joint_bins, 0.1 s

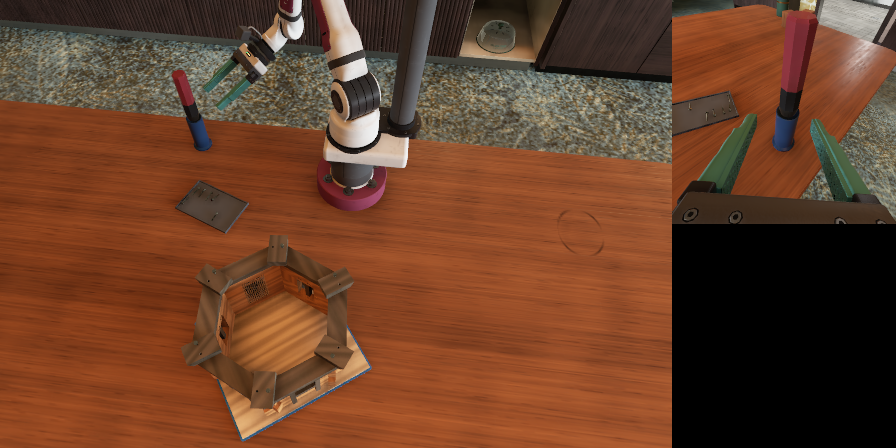R joints 144 36 127 56 76 -3, -114 -348 143, 57 -68 -46, -77 -64 0, 62. Camera 707 46 936, -53 -6 -85, -12 99 0

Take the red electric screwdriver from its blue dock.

128 130 127 128 130 128 198
